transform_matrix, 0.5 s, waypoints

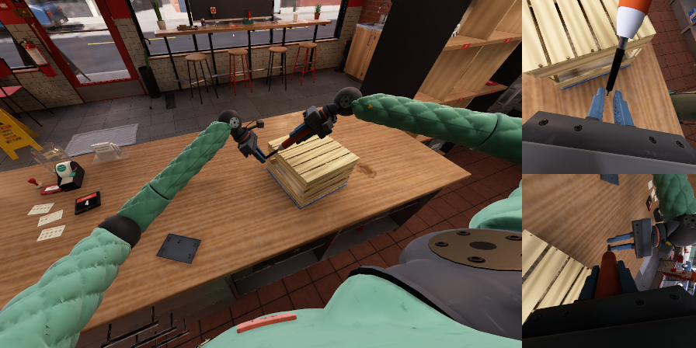R 645 -376 1095, 30 64 -71, 30 64 71, 30. L 698 -261 983, -25 -53 -81, -91 43 0, 17. Base. Head -21 46. Camera 138 -37 1521, 64 -25 -73, -36 -93 0
right matrix: -0.905 0.300 0.301 0.645 0.425 0.638 0.642 -0.376 0.000 0.709 -0.705 1.095; gripper: 0.030
left matrix: -0.343 -0.905 -0.251 0.698 -0.737 0.425 -0.526 -0.261 0.583 0.005 -0.813 0.983; gripper: 0.017
base: 0.000 0.000 0.000
head: -0.371 0.802

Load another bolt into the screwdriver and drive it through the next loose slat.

right matrix: -0.906 0.299 0.301 0.643 0.424 0.637 0.644 -0.389 0.001 0.711 -0.704 1.104; gripper: 0.021
left matrix: -0.343 -0.905 -0.252 0.698 -0.735 0.426 -0.527 -0.247 0.584 0.004 -0.811 0.975
